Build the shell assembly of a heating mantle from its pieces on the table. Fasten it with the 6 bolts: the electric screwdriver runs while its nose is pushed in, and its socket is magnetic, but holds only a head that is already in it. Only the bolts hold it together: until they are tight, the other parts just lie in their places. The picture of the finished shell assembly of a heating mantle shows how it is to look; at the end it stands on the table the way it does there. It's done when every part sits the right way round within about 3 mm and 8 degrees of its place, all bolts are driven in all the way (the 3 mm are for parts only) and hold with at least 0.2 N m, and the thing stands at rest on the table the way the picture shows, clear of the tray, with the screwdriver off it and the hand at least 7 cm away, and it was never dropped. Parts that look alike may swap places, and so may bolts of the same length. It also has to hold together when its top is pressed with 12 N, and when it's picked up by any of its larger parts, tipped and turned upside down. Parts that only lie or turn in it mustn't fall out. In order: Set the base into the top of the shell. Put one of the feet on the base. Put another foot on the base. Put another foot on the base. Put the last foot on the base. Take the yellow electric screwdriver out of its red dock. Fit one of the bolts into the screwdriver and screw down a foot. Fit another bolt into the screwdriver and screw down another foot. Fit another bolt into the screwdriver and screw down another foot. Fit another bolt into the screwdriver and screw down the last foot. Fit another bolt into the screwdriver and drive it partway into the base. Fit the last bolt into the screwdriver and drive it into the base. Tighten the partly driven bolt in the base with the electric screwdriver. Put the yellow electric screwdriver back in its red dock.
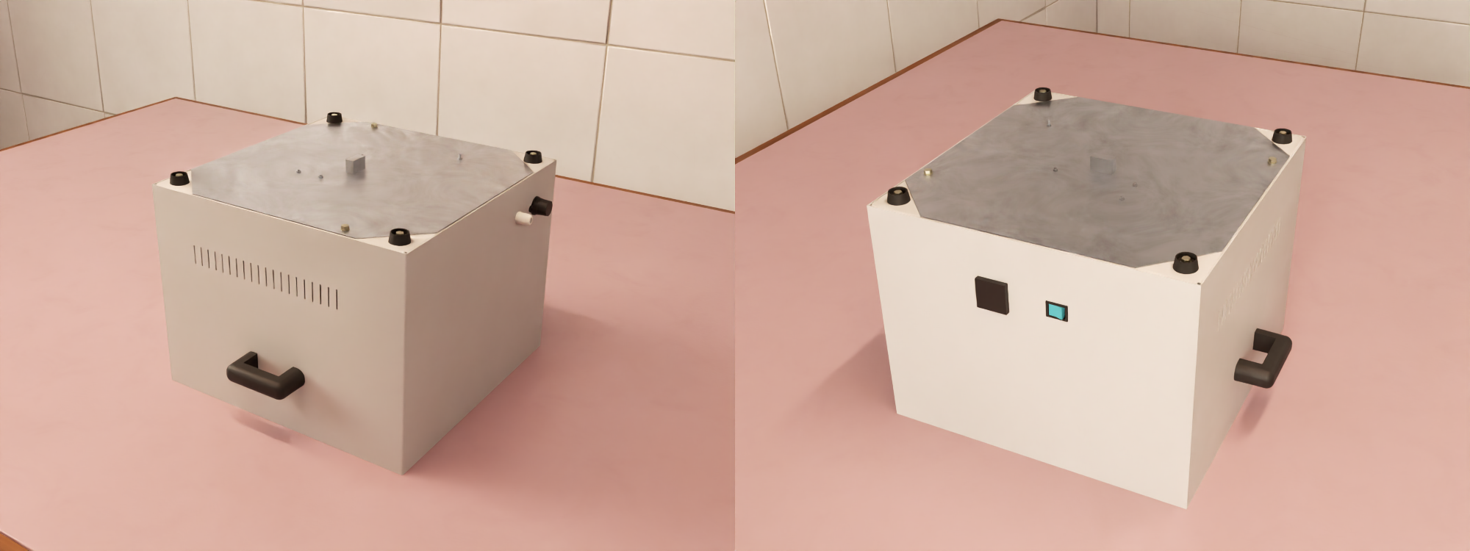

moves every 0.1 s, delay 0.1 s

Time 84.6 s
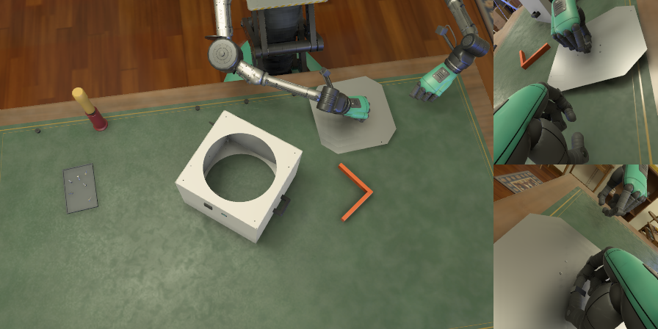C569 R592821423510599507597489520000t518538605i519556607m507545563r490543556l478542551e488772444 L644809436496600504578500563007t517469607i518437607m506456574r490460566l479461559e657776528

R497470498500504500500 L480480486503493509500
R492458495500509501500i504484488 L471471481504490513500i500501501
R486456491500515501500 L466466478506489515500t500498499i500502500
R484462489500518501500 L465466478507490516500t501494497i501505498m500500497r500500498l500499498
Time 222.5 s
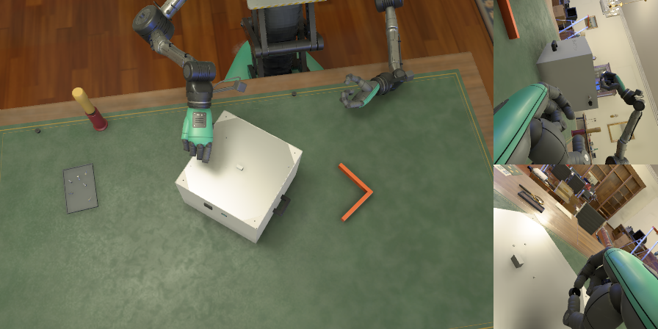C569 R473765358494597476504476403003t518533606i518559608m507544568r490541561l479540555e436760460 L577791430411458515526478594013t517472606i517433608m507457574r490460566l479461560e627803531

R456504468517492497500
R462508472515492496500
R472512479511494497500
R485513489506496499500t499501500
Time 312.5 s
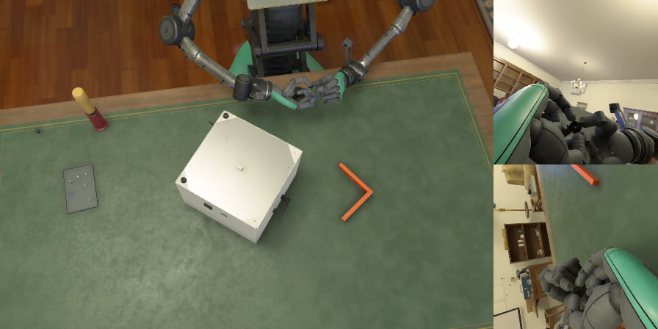C569 R556786429586476545548566443004t518534606i518561607m507544568r490541561l478540555e445794484 L552788426404503470481570568007t517469607i518437608m507457574r490460566l478461560e645789518

Lt500499500i500505500
Lt500498500i499500500
Lt500501499i500501499
Lt500500498i500502498m500500498r500500498l501499498
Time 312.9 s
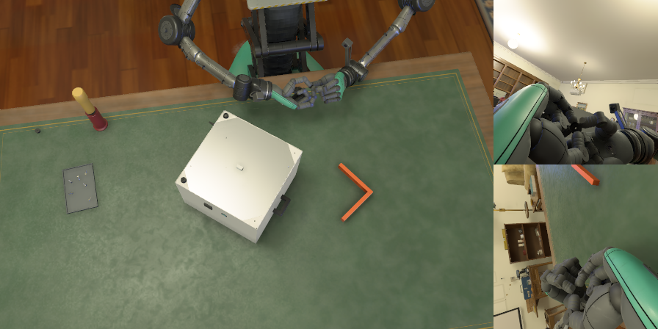C569 R556786429586476545548566443004t518534606i518561607m507544568r490541561l478540555e445794485 L552788426404503471481570568004t517467607i518440608m507457574r490460566l478461560e645789518

Lm500500497r500500497l501500497
Lt501498499i501503499m500500497
Lm500500497r500500497l500500498
Ll500499498
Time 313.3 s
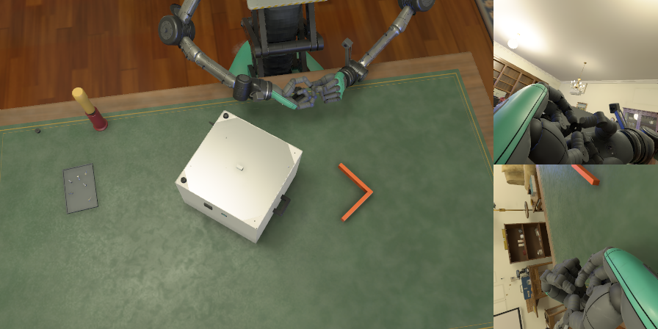C569 R556786429586476545548566443004t518534606i518561607m507544568r490541561l478540555e445794485 L552788426404503471481570568004t518468606i518441607m507457571r490460563l479461557e645789518

Rt500501500i500499500 Lt500499500m500499498r499499498
Rt500499500i500501500 Li500503499
hold
Rt500498500i500502500
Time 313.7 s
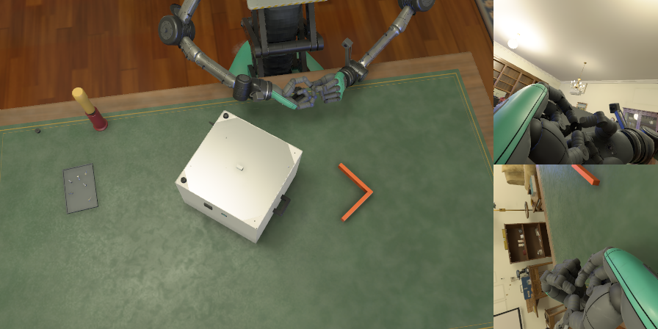C569 R556786429586476545548566443005t518533606i518562607m507544568r490541561l478540555e445794485 L552788426404503471481570568004t518467606i519441608m507456569r490459561l479460555e645789518

Rt500497501i499503500
Rt500496500i499504500
Rt500496500m500500502r500500502l500500501
Rm500499504l500500502
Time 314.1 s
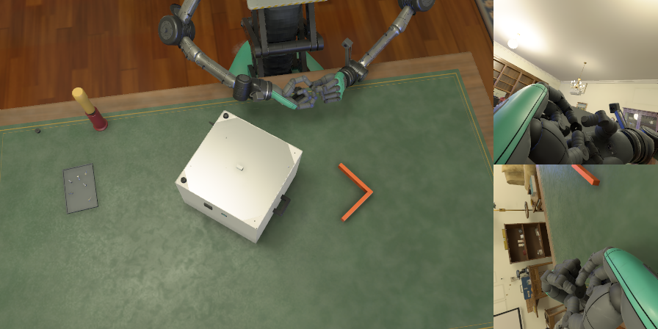C569 R556786429586476545548566443010t518530606i518565607m507544568r490541561l478540555e445794484 L552788426404503471481570568004t518467606i518441608m507456569r490459561l479460555e645789518

Rm500499505l501499503
Rr500500502
R498500500m500500502r500500502l500500502
R496500499r500500502l500500502
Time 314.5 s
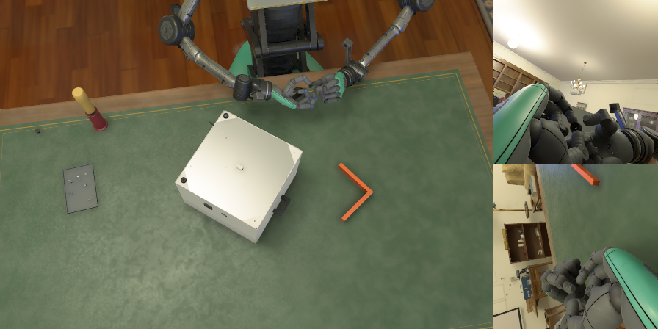C569 R556786429586476545548566443012t518528606i517566607m507543573r490541563l479539558e445794484 L552788426404503471481570568004t518467606i518441608m507456569r490459561l479460555e645789518

R492500497m500500501r500500502
R487501495
R480502494
R475503494 Lt499499499
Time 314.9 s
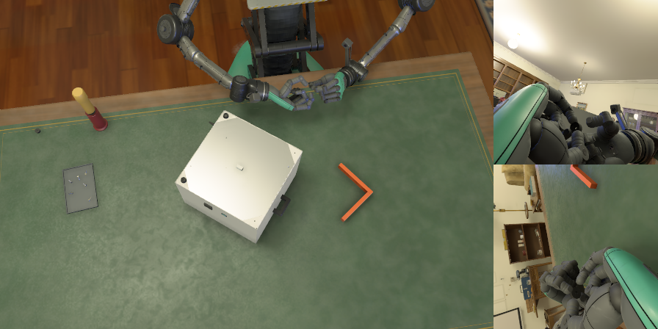C569 R551787427586476545548566443012t518528606i517566607m507543574r490541566l479539560e443793486 L552788426404503471481570568004t518467606i518441608m507456569r490459561l479460555e645789518

R479502495
R490501498
hold
hold
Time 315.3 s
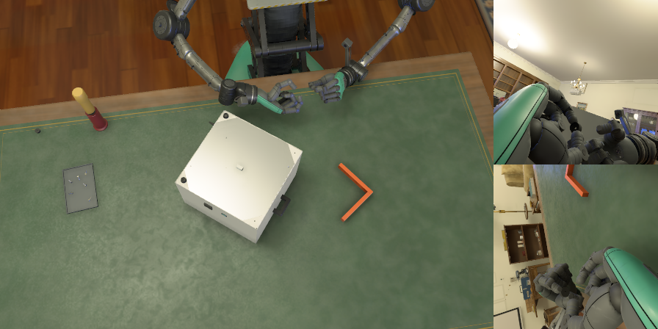C569 R545787426586476545548566443012t518528606i517566607m507543574r490541566l479539560e441792487 L552788426404503471481570568004t517467606i518441608m507456569r490459561l479460555e645789518

R500499500
hold
R500494500 L499495500
R500486500e505491502 L499486500499500500500e497490503
R500477500499500500500e509483505 L499477501e494480505
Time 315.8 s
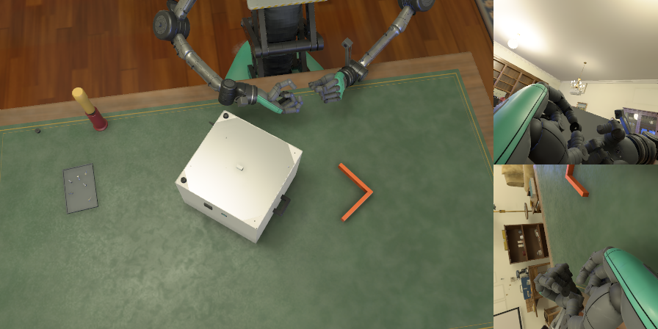C569 R545786425586476545548566443012t518528606i517566607m507543574r490541566l479539560e441792487 L552787426404503470481571568004t517467606i518441608m507456569r490459561l479460555e645788518

R500472501e512476507 L500471502e492473506
R500476502e512477507 L500475501e492474506
R500480500e511479507 L500480499e493477505
R500487499501500500500e510485506 L500487499501500500500e493483505
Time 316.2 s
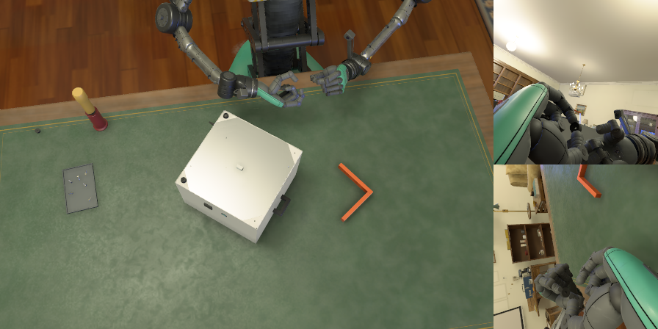C569 R545775426586476545548566442012t518528606i517566607m507543574r490541566l479539560e445783490 L552775426404502471481571568004t517467606i518441608m507456569r490459561l479460555e643778520

R501496499 L500496500
L500501500
hold
hold
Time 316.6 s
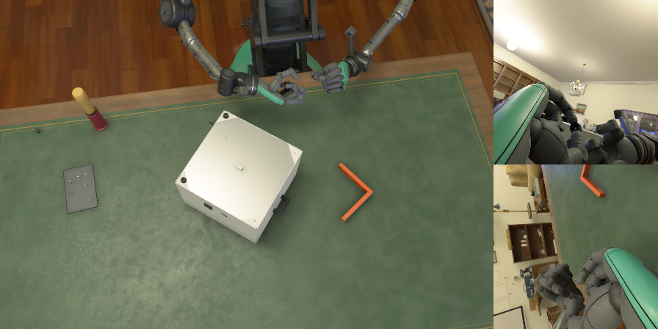C569 R545773425586476545549566443012t518528606i517566607m507543574r490541566l479539560e447781491 L552774426404503471481571568004t517467606i518441608m507456569r490459561l479460555e641776521

hold
hold
R500498501
R500493500
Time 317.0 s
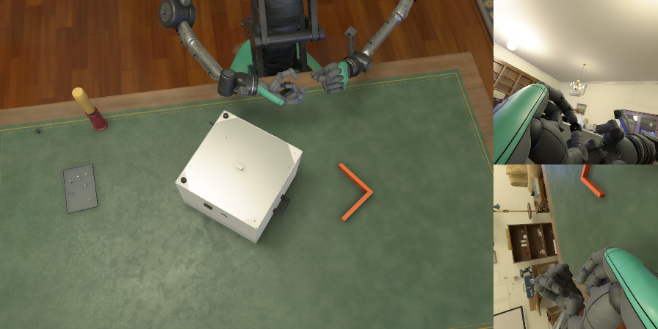C569 R545773425586476545548566443012t518528606i517566607m507543574r490541566l479539560e447781490 L552773426404503471481571568004t517467606i518441608m507456569r490459561l479460555e641776521

R499487500
R499477499
R500471499
R500475500
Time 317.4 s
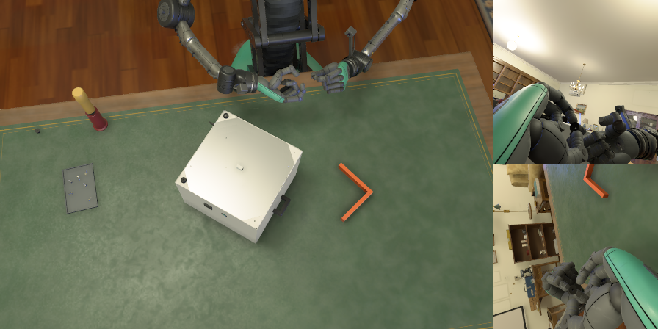C569 R545766425586476545548566443012t518528606i517566607m507543574r490541566l479539560e445779488 L552773426404503471481571568004t517467606i518441608m507456569r490459561l479460555e641776521

R500484500
R499493500
hold
hold
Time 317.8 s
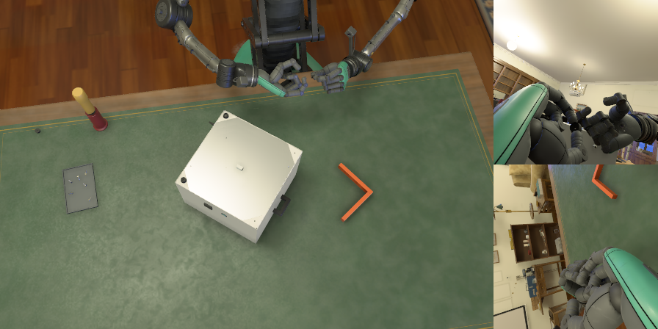C569 R545761425586476545548566443012t518528606i517566607m507543574r490541566l479539560e445778487 L552773426404503471481571568004t517467606i518441608m507456569r490459561l479460555e641776521

hold
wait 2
B498494500
B495483499
R498499501 B492471499
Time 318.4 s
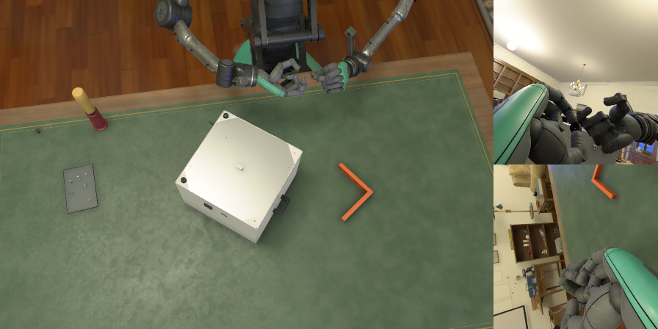C569 R543761425586476545548567443012t518528606i517566607m507543574r490541566l479539560e442778488 L550774426404502471481570568004t517467606i518441608m507456569r490459561l479460555e638776521

L494499501500500499500 B489463499
B488460499
B489463498
B492471499
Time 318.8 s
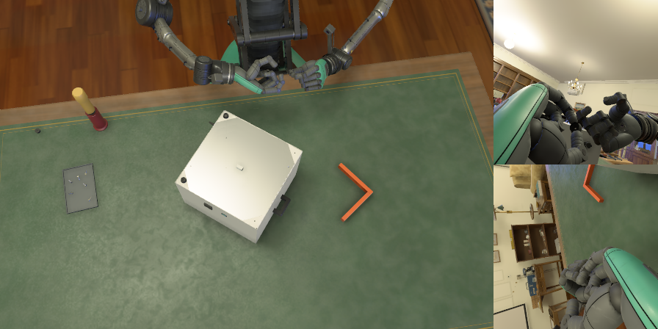C569 R524760428586475544548566442012t518528606i517566607m507543574r490541566l479539560e425778490 L531773429404503471482571568004t517467606i518441608m507456569r490459561l479460555e622776523

L504500499 B495483500
hold
hold
hold
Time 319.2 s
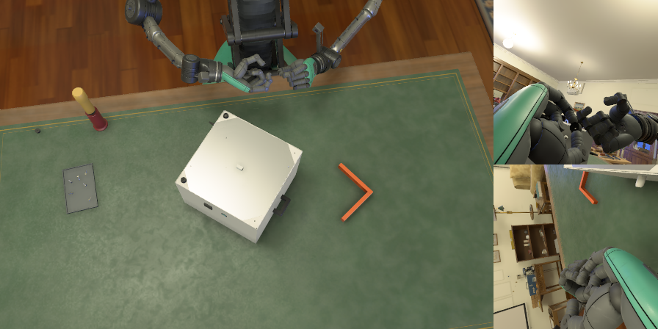C569 R520761428586476544548566443012t518528606i517566607m507543574r490541566l479539560e421778491 L527773429404503471482571568004t517467606i518441608m507456569r490459561l479460555e618776523

hold
hold
hold
hold
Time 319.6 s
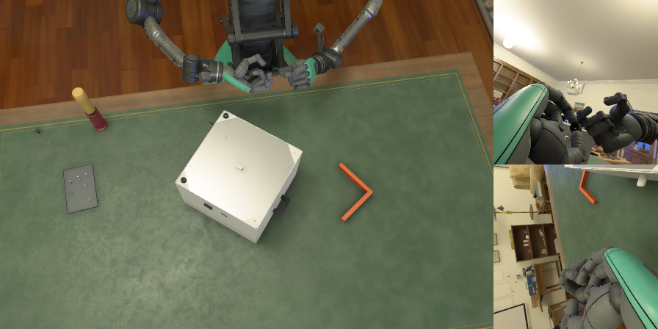C569 R520761428586476544548566443012t518528606i517566607m507543574r490541566l479539560e421778491 L527773429404503471482571568004t517467606i518441608m507456569r490459561l479460555e618776523

hold
hold
hold
hold
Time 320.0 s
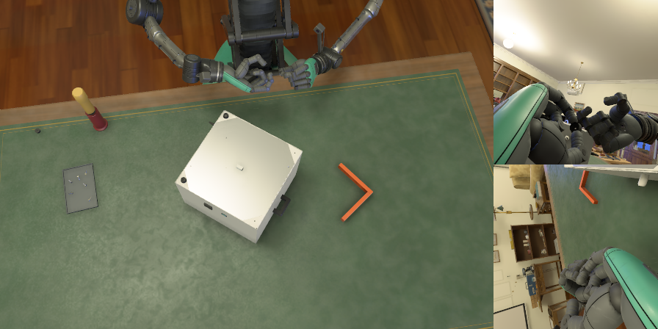C569 R521761428586476544548566443012t518528606i517566607m507543574r490541566l479539560e421778491 L527773429404503471481571568004t517467606i518441608m507456569r490459561l479460555e618776523

hold
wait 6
L500498499
L501493496501498498500
L502489490502495492500
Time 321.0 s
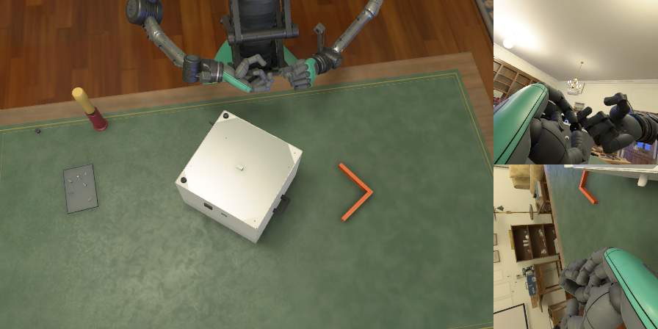C569 R521761428586476544548566443012t518528606i517566607m507543574r490541566l479539560e421778491 L528772428405504470481570569004t517467606i518441608m507456569r490459561l479460555e618776523

L504490478504489483500
L506492467506485476500
L508493462508484473500
L509492460510485471500
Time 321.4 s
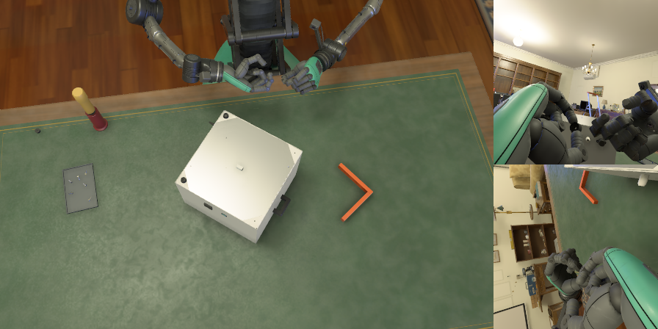C569 R521761428586476544548566443012t518528606i517566607m507543574r490541566l479539560e421778491 L530770416417534456490569572004t517467606i518441608m507456569r490459561l479460555e616777522

L509492457511487470500
L508491454512490470500
L509492452514493470500
L509493452516495470500
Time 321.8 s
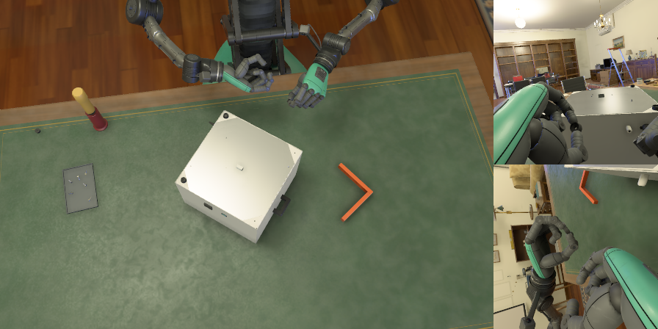C569 R521761428586476544548566443012t518528606i517566607m507543574r490541566l479539560e421778491 L535768397446572456506555583004t517467606i518441608m507456569r490459561l479460555e612773503

L508493452517498471500
L507492452518501472500
L508492453518505474500
L508493456518507477500
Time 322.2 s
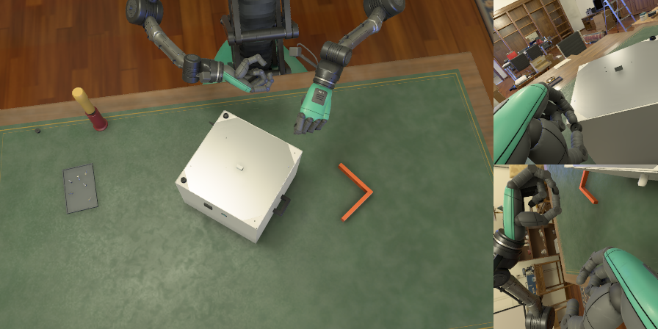C569 R521761428586476544548566443012t518528606i517566607m507543574r490541566l479539560e421778491 L539767381475594475521530593004t517467606i518441608m507456569r490459561l479460555e606759484

L507498463516507481500
L505503469513507485500
L503508480508505490500
L501511491
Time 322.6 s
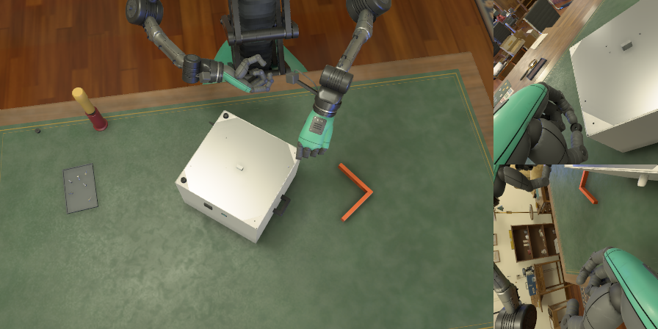C569 R520761428586476544548566443012t518528606i517566607m507543574r490541566l479539560e421778491 L543768366498600500536501593003t517467606i518441608m507456569r490459561l479460555e584737465

L501510497
hold
hold
hold
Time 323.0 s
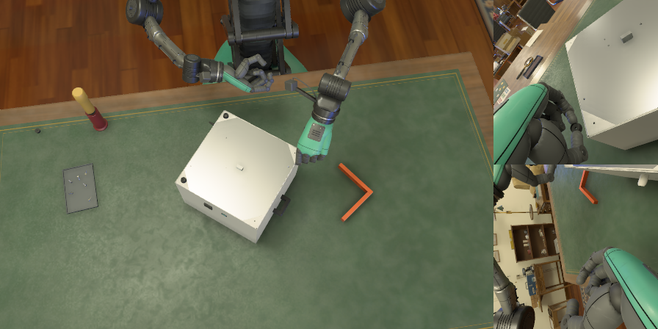C569 R521761428586476544548566443012t518528606i517566607m507543574r490541566l479539560e421778491 L543771366499600500536500593003t517467606i518441608m507456569r490459561l479460555e583737465

hold
hold
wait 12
Lt501500500
hold
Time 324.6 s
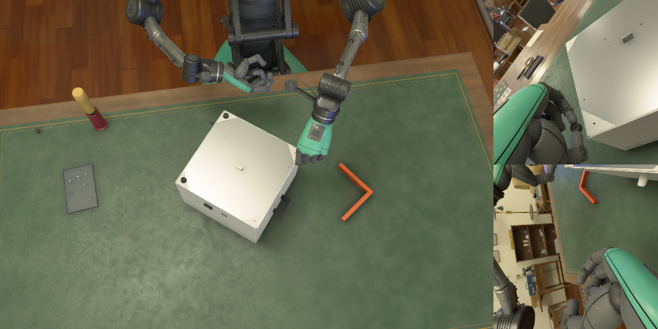C569 R521761428586476544548566443012t518528606i517566607m507543574r490541566l479539560e421778491 L543771366499600500536501593003t517467606i518441608m507456569r490459561l479460555e583737465

hold
Lt500499500i501503499
hold
hold
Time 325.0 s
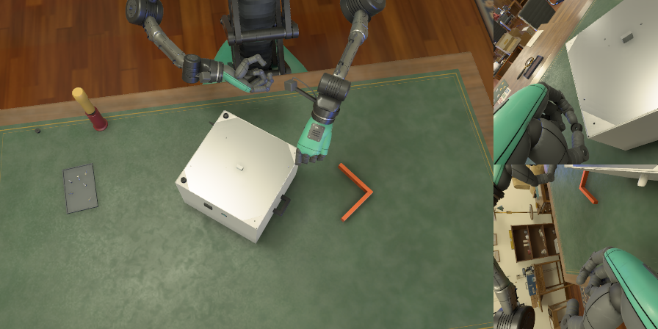C569 R521761428586476544548566443012t518528606i517566607m507543574r490541566l479539560e421778491 L543771366499600500536501593004t518467607i519442608m507456569r490459561l479460555e583737465

hold
hold
Lt500498499
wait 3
L500500501
L499501501i500503499
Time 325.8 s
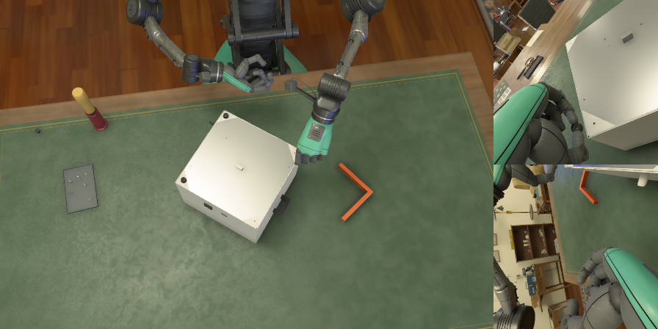C569 R521761428586476544548566443012t518528606i517566607m507543574r490541566l479539560e421778491 L543771366499600500536501593004t518467607i519442608m507456569r490459561l479460555e583737465

L496502502
L491503503
L489504504
L491506503
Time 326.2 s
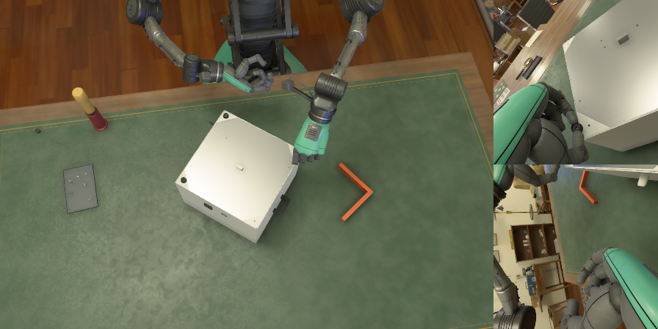C569 R521761428586476544548566443012t518528606i517566607m507543574r490541566l479539560e421778491 L540772367499600500536501593004t518467607i519442608m507456569r490459561l479460555e582738465

L494507502
L497505501501500500500
L499503501
hold
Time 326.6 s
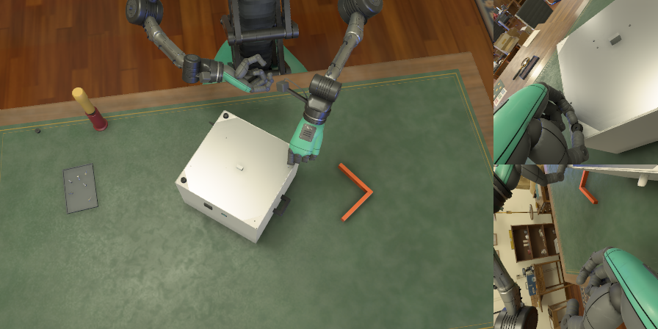C569 R521761428586476544548566443012t518528606i517566607m507543574r490541566l479539560e421778491 L538774367500600500536500593004t518467607i519442608m507456569r490459561l479460555e582739465

Lt499498498
hold
hold
hold
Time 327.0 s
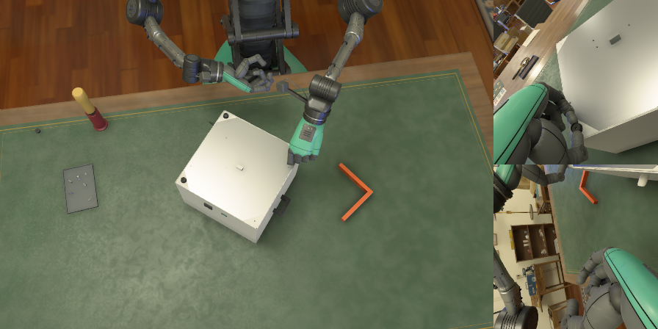C569 R521761428586476544548566443012t518528606i517566607m507543574r490541566l479539560e421778491 L538775367500600500536500593003t517467607i519442608m507456569r490459561l479460555e582739465

L500500500
L500501500
L500502500
L500503500
L500499500
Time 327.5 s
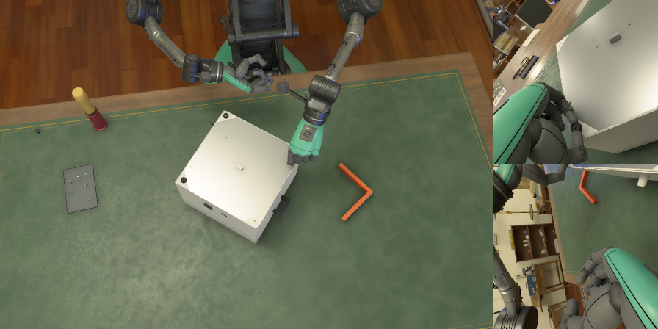C569 R521761428586476544548566443012t518528606i517566607m507543574r490541566l479539560e421778491 L538775367499600500536500593003t517467607i519442608m507456569r490459561l479460555e581740465

hold
hold
Lt500498499
hold
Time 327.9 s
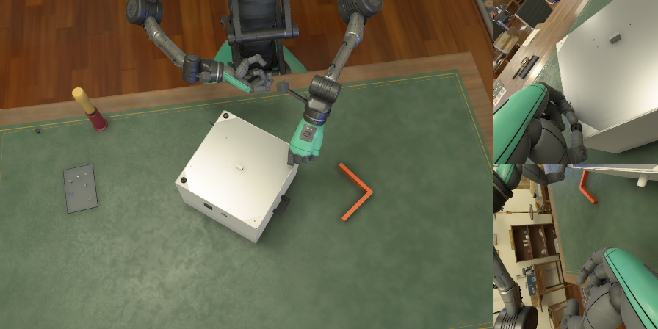C569 R521761428586476544548566443012t518528606i517566607m507543574r490541566l479539560e421778491 L538775367499600500536500593002t517466606i519443607m507456569r490459561l479460555e581739465

hold
hold
L499500501
hold
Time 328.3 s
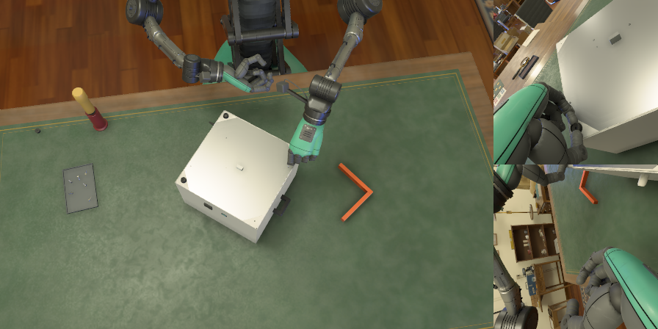C569 R521761428586476544548566443012t518528606i517566607m507543574r490541566l479539560e421778491 L538775367499600500536500593002t517466606i519443608m507456569r490459561l479460555e581740465

hold
hold
hold
hold
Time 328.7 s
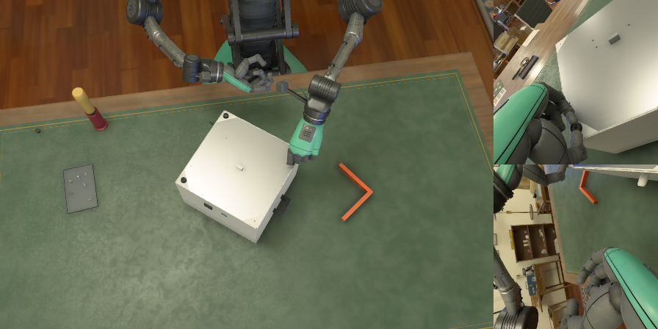C569 R521761428586476544548566443012t518528606i517566607m507543574r490541566l479539560e421778491 L538775367500600500536500593002t517466606i519443608m507456569r490459561l479460555e581740465

hold
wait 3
Lt500499500i500501500
Lt500501500i500499500
Lt500502500i500498500
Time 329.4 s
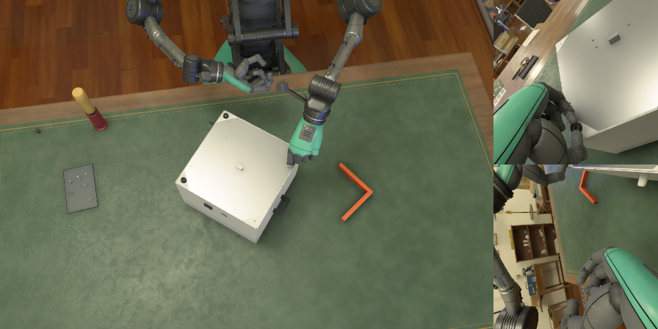C569 R521761428586476544548566443012t518528606i517566607m507543574r490541566l479539560e421778491 L538775367500600500536500593002t517466606i519443608m507456569r490459561l479460555e581740465

Lt500503500i500497500
Lt500503500i500497500
Lt500504500i499494500m500500502r500500502l500500501
Lt500502500m500501504l500500502
